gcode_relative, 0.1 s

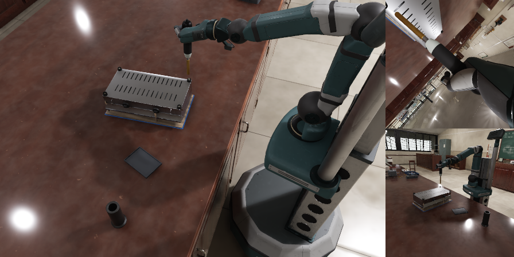R 584 46 311, 87 -47 -13, 46 88 -13, 0, tips 35 61 104, 20 35 71, 6 34 71. Base. Camera 13 847 944, 34 -53 -78, -84 -53 -1

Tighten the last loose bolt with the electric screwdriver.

G91 G1 X0.3 Y-0.6 Z-2.6
